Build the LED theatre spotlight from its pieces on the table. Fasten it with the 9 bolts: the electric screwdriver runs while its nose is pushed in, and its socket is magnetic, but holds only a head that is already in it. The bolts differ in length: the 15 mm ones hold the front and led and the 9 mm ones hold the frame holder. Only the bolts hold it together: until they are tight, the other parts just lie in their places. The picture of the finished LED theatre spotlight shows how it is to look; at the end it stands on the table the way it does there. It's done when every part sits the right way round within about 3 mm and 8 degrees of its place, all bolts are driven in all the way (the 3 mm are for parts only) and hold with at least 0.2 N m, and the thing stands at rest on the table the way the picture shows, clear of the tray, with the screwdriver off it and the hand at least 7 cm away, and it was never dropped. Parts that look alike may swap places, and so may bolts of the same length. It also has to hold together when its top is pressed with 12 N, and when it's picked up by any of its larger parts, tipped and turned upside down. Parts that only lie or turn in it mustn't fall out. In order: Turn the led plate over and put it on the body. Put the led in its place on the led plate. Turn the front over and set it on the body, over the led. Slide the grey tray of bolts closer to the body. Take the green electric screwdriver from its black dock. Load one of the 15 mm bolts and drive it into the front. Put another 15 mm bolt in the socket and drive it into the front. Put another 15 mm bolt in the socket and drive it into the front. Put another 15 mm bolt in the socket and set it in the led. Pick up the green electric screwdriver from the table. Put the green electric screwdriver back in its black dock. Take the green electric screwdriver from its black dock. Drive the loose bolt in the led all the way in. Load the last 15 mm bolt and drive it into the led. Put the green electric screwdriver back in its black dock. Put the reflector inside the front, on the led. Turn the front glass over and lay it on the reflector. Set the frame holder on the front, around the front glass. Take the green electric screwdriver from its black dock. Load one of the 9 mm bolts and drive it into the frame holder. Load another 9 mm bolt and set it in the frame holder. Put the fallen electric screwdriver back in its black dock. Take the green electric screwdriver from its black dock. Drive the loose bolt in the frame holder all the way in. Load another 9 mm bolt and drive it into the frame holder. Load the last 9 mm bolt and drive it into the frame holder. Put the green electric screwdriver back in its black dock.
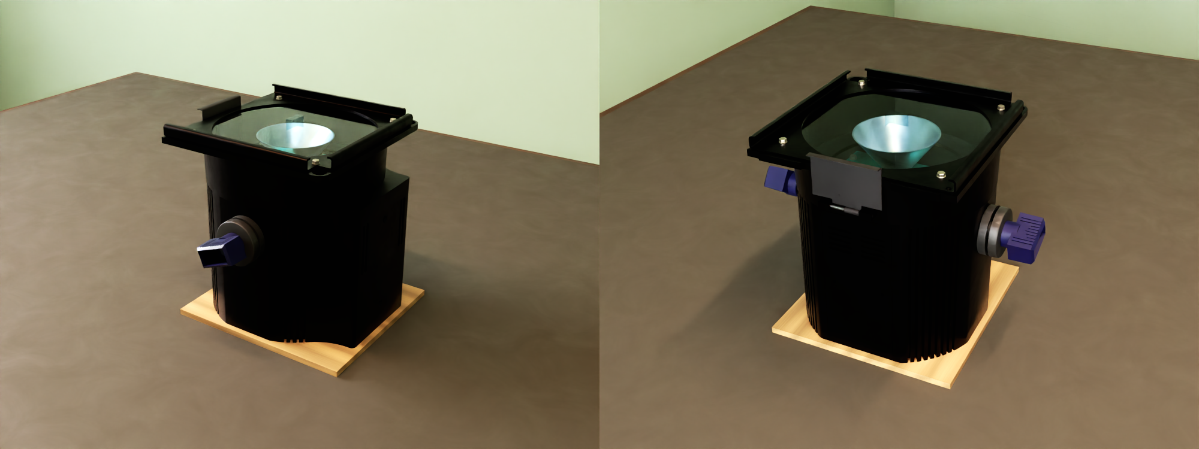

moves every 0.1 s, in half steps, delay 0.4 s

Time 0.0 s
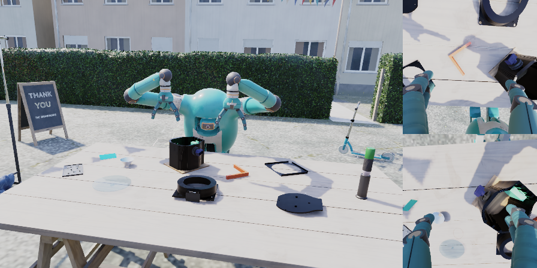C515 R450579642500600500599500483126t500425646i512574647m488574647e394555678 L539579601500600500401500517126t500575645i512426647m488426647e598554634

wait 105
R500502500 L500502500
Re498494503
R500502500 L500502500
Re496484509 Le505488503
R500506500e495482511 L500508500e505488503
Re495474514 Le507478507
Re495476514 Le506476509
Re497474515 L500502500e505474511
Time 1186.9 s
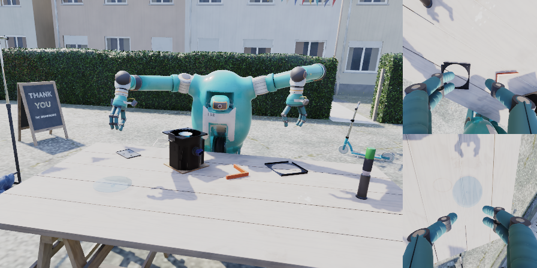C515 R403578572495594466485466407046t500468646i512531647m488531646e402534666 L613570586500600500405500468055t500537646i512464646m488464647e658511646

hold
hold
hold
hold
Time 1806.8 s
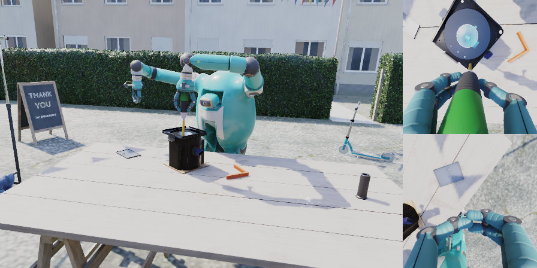C515 R398570701500600500451500587000t500496628i512503629m488504630e410526773 L479558599495600500597505476026t500522644i512478646m488479646e557505598

hold
hold
hold
hold
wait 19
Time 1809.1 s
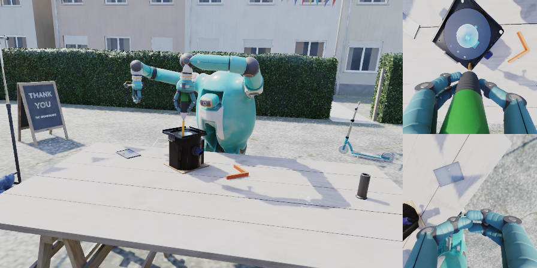C515 R398570701500600500451500587000t500496628i512503629m488504630e410526773 L479559599495600500597505476026t500522644i512478646m488479646e557506598

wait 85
L500502500
hold
L500506500
hold
L500506500
L500506500
hold
hold
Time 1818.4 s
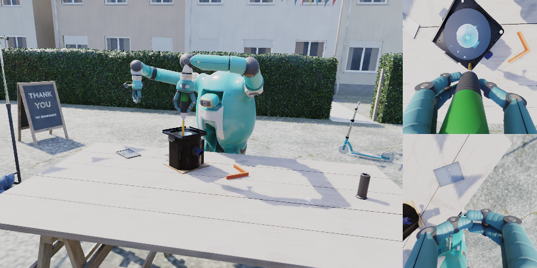C515 R398569701500600500451500587000t500496628i512503629m488504630e410526773 L479559599495600500597505476026t500522644i512478646m488479646e557506598

hold
hold
hold
hold
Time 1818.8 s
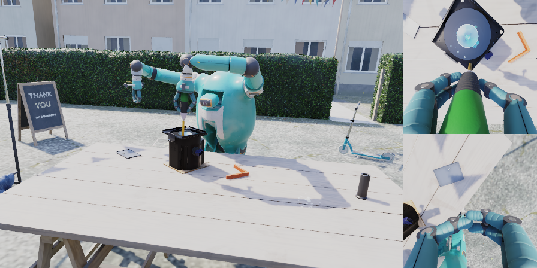C515 R398570701500600500451500587000t500496628i512503629m488504630e410526773 L479559599495600500597505476026t500522644i512478646m488479646e557506598

hold
hold
hold
hold
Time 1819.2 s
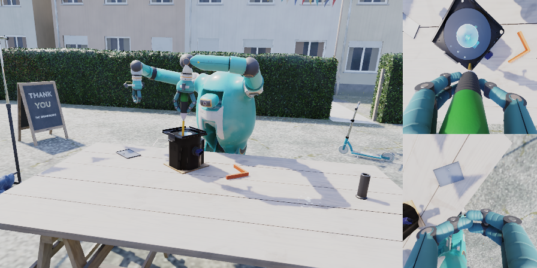C515 R398570701500600500451500587000t500496628i512503629m488504630e410526773 L479559599495600500597505476026t500522644i512478646m488479646e557506598

hold
hold
hold
hold
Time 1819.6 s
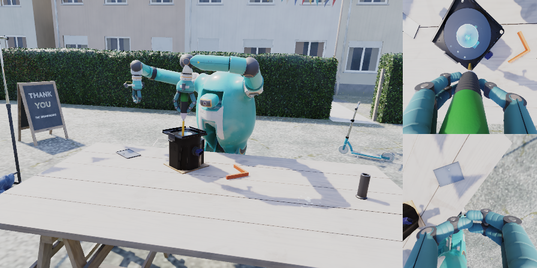C515 R398570701500600500451500587000t500496628i512503629m488504630e410526773 L479559599495600500597505476026t500522644i512478646m488479646e557506598

hold
hold
hold
hold
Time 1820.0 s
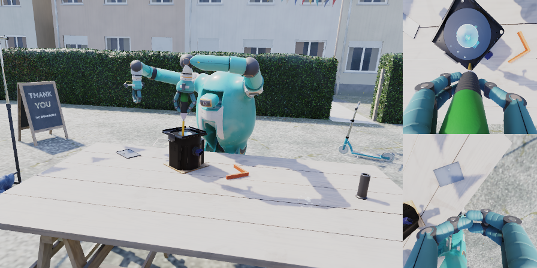C515 R398569701500600500451500587000t500496628i512503629m488504630e410526773 L479559599495600500597505476026t500522644i512478646m488479646e557506598

hold
hold
hold
hold
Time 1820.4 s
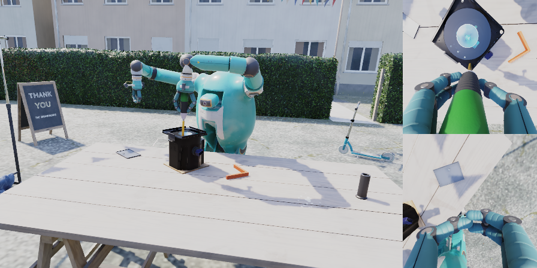C515 R398569701500600500451500587000t500496628i512503629m488504630e410526773 L479559599495600500597505476026t500522644i512478646m488479646e557506598

hold
hold
hold
hold
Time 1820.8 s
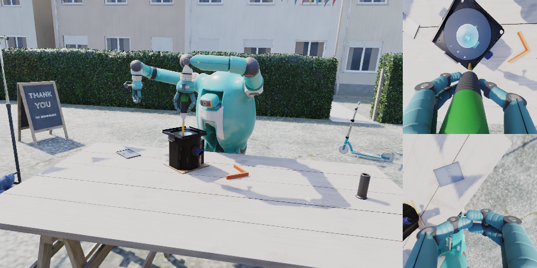C515 R398569701500600500451500587000t500496628i512503629m488504630e410526773 L479559599495600500597505476026t500522644i512478646m488479646e557506598

hold
hold
hold
hold
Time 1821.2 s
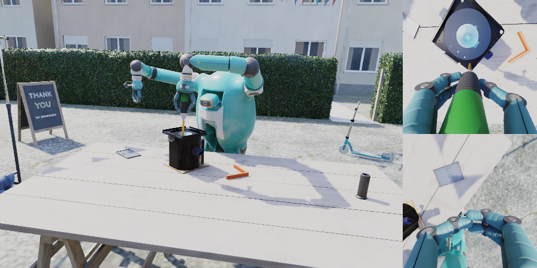C515 R398569701500600500451500587000t500496628i512503629m488504630e410526773 L479559599495600500597505476026t500522644i512478646m488479646e557506598

hold
hold
hold
hold
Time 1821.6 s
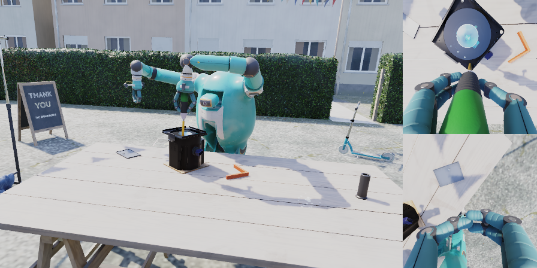C515 R398569701500600500451500587000t500496628i512503629m488504630e410526773 L479559599495600500597505476026t500522644i512478646m488479646e557506598

hold
hold
hold
hold
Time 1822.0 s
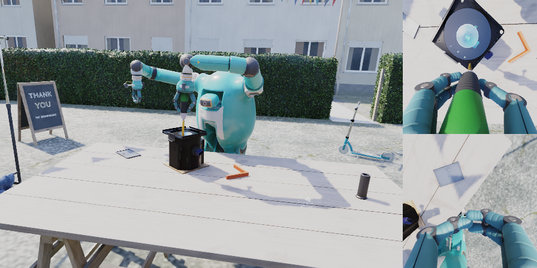C515 R398569701500600500451500587000t500496628i512503629m488504630e410526773 L479559599495600500597505476026t500522644i512478646m488479646e557506598

hold
hold
hold
hold
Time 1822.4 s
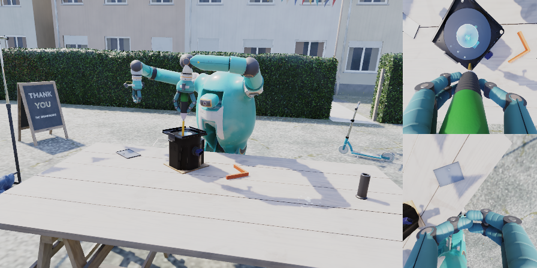C515 R398569701500600500451500587000t500496628i512503629m488504630e410526773 L479559599495600500597505476026t500522644i512478646m488479646e557506598

hold
hold
hold
hold
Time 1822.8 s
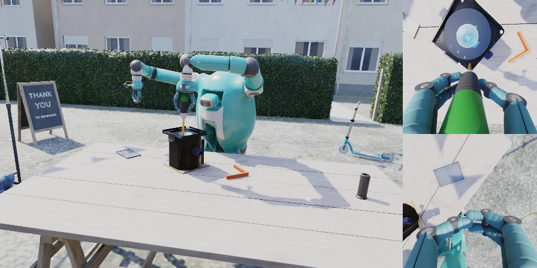C515 R398569701500600500451500587000t500496628i512503629m488504630e410526773 L479559599495600500597505476026t500522644i512478646m488479646e557506598

hold
hold
hold
L498506499
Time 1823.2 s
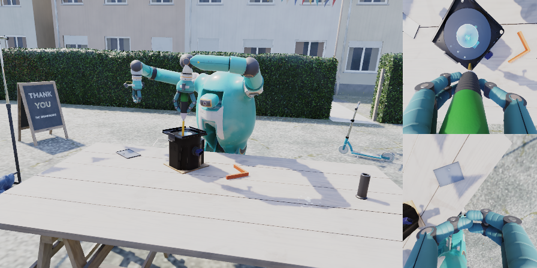C515 R398569701500600500451500587000t500496628i512503629m488504630e410526773 L479559599495600500597505476026t500522644i512478646m488479646e557506598

hold
hold
L501506498
hold
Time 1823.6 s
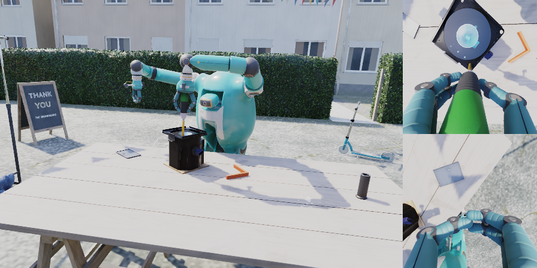C515 R398569701500600500451500587000t500496628i512503629m488504630e410526773 L479559599495600500597505476026t500522644i512478646m488479646e557506598

hold
L500506500
hold
hold
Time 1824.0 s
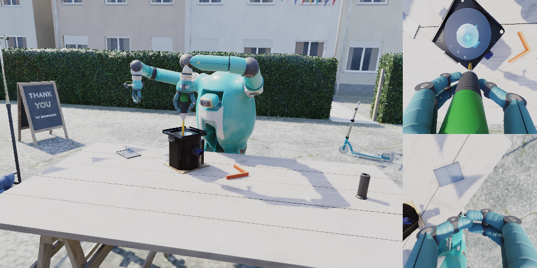C515 R398569701500600500451500587000t500496628i512503629m488504630e410526773 L479560599495600500597505476026t500522644i512478646m488479646e556506598

L500506500
hold
hold
L501506498
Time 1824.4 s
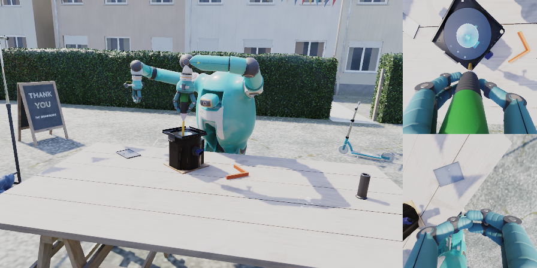C515 R398569701500600500451500587000t500496628i512503629m488504630e410526773 L479560599495600500597505476026t500522644i512478646m488479646e557506598

hold
hold
L500506500
hold
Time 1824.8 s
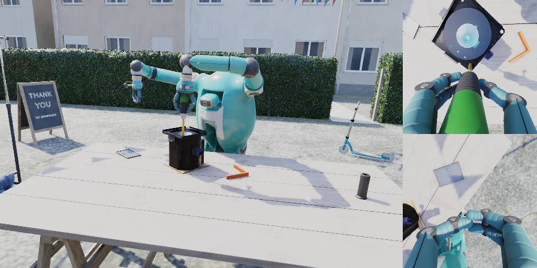C515 R398569701500600500451500587000t500496628i512503629m488504630e410526773 L479560599495600500597505476026t500522644i512478646m488479646e557506598

hold
hold
hold
hold
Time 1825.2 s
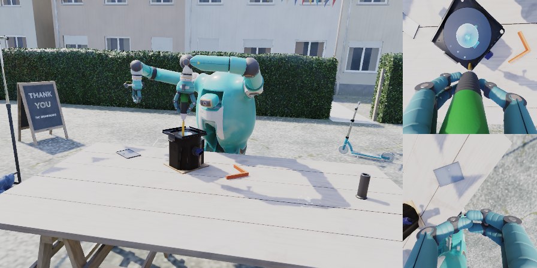C515 R398569701500600500451500587000t500496628i512503629m488504630e410526773 L479560599495600500597505476026t500522644i512478646m488479646e557506598

hold
hold
hold
hold
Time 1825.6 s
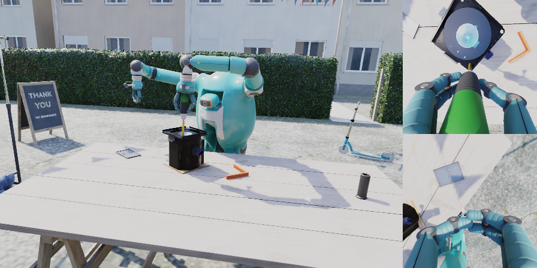C515 R398569701500600500451500587000t500496628i512503629m488504630e410526773 L479560599495600500597505476026t500522644i512478646m488479646e557506598

hold
hold
hold
hold
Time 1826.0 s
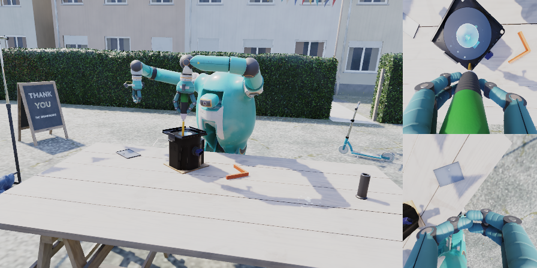C515 R398569701500600500451500587000t500496628i512503629m488504630e410526773 L479560599495600500597505477026t500522644i512478646m488479646e557506598

hold
hold
hold
hold
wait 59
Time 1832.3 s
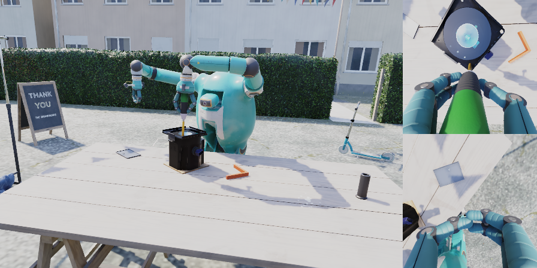C515 R398569701500600500451500587000t500496628i512503629m488504630e410526773 L479560599495600500597505476026t500522644i512478646m488479646e557506598

hold
hold
hold
hold
hold
hold
hold
hold
hold
hold
hold
hold
hold
hold
hold
hold
hold
hold
hold
hold
hold
hold
hold
hold
hold
hold
hold
hold
hold
hold
hold
hold
hold
hold
hold
hold
hold
hold
hold
hold
hold
hold
hold
hold
hold
hold
hold
hold
hold
hold
hold
hold
hold
hold
hold
hold
hold
hold
hold
hold
hold
hold
Li500516495
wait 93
L501506498
L501508498
hold
L498508499
hold
hold
hold
L501508498
hold
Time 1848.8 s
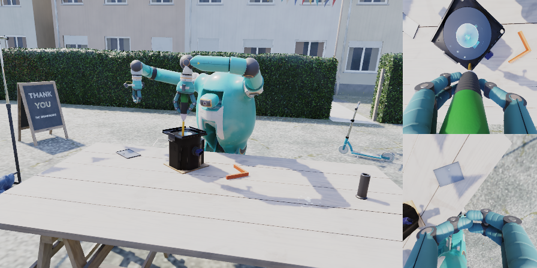C515 R398569701500600500451500587000t500496628i512503629m488504630e410526773 L479561599495600500597505476026t500522644i512478646m488479646e557506598

L500508500
L500508500
hold
hold
hold
hold
L501510498
Lt500479491
hold
Le500498503
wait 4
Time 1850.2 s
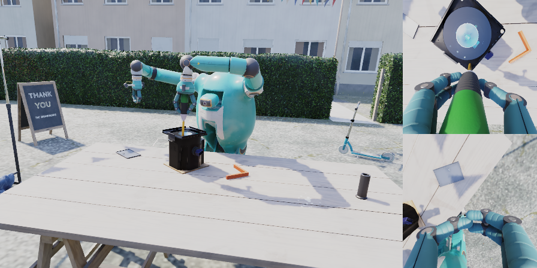C515 R398569701500600500451500587000t500496628i512503629m488504630e410526773 L479561599495600500597505476026t500522644i512478646m488479646e557507597

L500510500
hold
hold
hold
hold
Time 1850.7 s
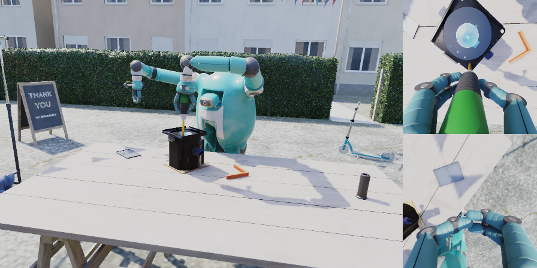C515 R398570701500600500451500587000t500496628i512503629m488504630e410526773 L479561599495600500597505476026t500522644i512478646m488479646e557506598

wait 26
L501506498
L500502500
L500500500
L500496500
hold
L500500500
L500502500
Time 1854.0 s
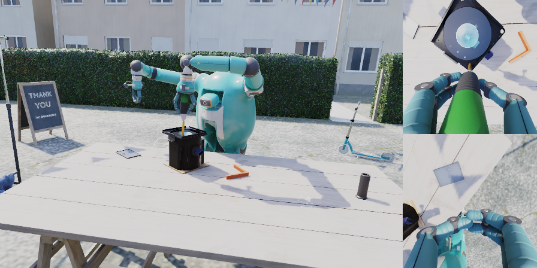C515 R398569701500600500451500587000t500496628i512503629m488504630e410526773 L479560599495600500597505476026t500522644i512478646m488479646e557506598

L502506501
L500508500
L500512500
L500512500t500480492
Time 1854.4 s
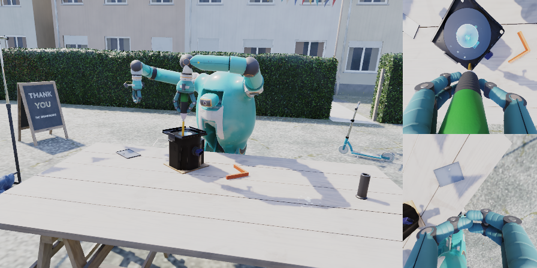C515 R398569701500600500451500587000t500496628i512503629m488504630e410526773 L479560599495600500597505476026t500522644i512478646m488479646e557506598

L501512498
L501512498
hold
hold
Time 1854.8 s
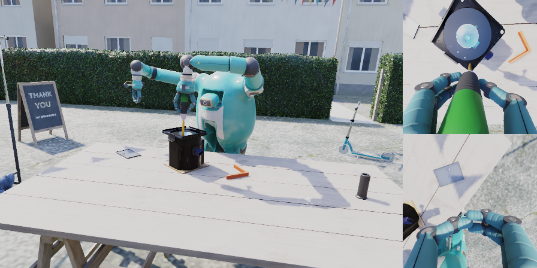C515 R398569701500600500451500587000t500496628i512503629m488504630e411526773 L479561599495600500597505476026t500521644i512478646m488479646e557506598

hold
hold
L500508500
hold
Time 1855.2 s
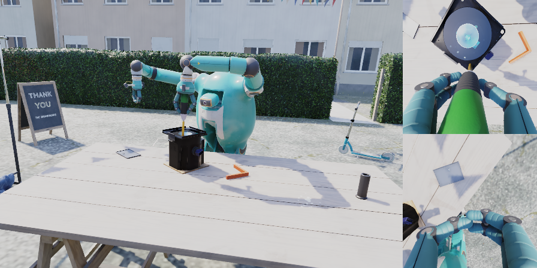C515 R398570701500600500451500587000t500496628i512503629m488504630e410526773 L479561599495600500597505476026t500521644i512478646m488479646e557506598

hold
hold
hold
hold
hold
hold
hold
hold
hold
hold
hold
hold
hold
hold
hold
hold
hold
hold
Li500517494
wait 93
R498496499
R500486497498498499500
R507466493487494491500
R517448485473488483500
R531454473459482479500
R541474463448478476500
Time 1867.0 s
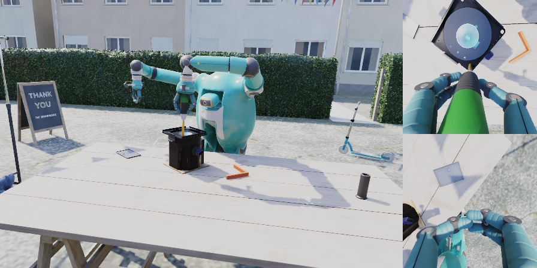C515 R398569701500600500451500587000t500496628i512503629m488504630e410526773 L479561599495600500597505476026t500522644i512478646m488479646e557506598

R552512453444478476500
R559546446440478478500i500499500
R563562444439480479500
R563566444438482481500e512516528
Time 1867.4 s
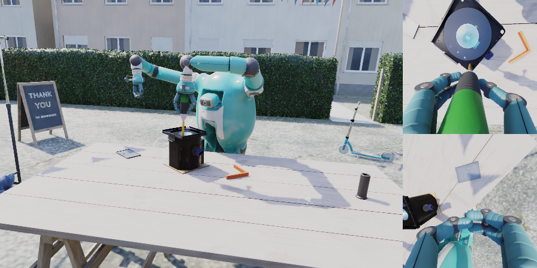C515 R403560696514596478444526578000t500496628i512503629m488504630e413523778 L479561599495600500597505476026t500522644i512478646m488479646e557506598

R562568443437484483500
R563570441435486484500
R562570446437490485500e498658506
R561564450440494488500
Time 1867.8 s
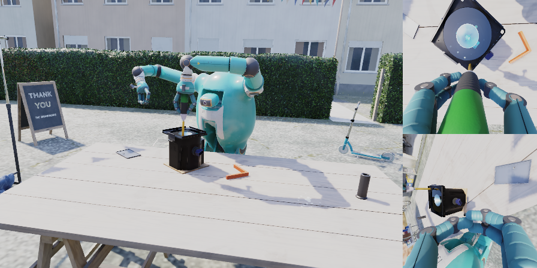C515 R417568684534575443441564548000t500496628i512502629m488504630e418522788 L479561599495600500597505476026t500522644i512478646m488479646e557506598

R559562451442496489500
R560556449441496490500
R550550457452498491500
R536536469467500494500
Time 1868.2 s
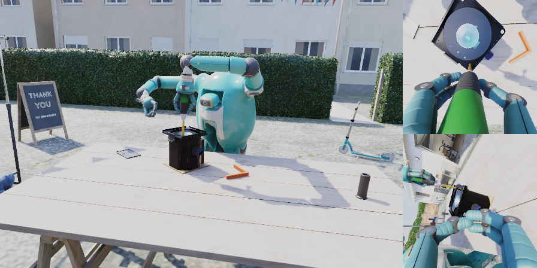C515 R430582671548538420447584508000t500496628i512502629m488504630e417543790 L479561599495600500597505476026t500522644i512478646m488479646e557506598

R521522480480500498500
hold
hold
hold
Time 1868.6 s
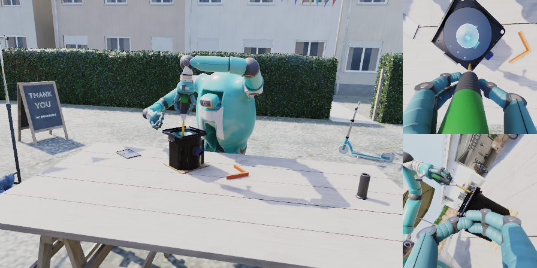C515 R442592662551502414453584474000t500496628i512502629m488504630e429583785 L479561599495600500597505476026t500522644i512478646m488479646e557506597

hold
hold
hold
hold
